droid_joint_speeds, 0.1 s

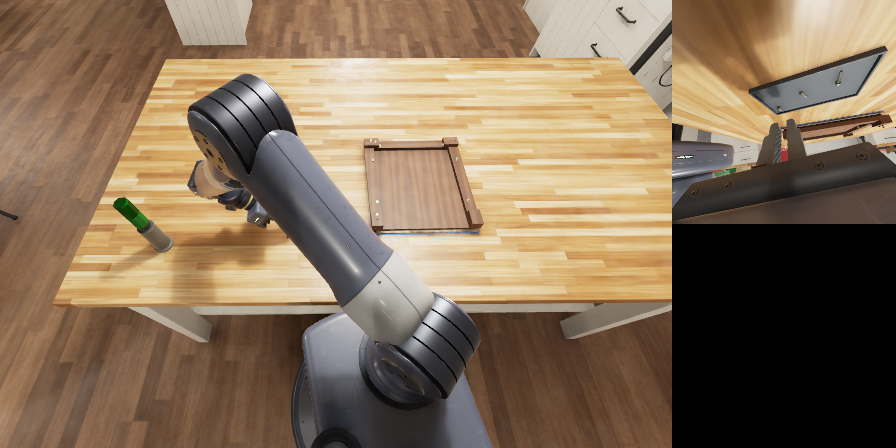R joints -37 61 74 -31 85 -34, 442 147 815, -15 -73 -66, 99 -12 -8, 11. Torso joints 471. Base. Camera 7 140 1480, 50 -11 -86, -22 -98 0

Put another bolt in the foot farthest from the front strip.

[-0.20, 0.12, -0.01, -0.15, 0.04, 0.31, 0.90, 0.000, 0.000, 0.000, 0.00]
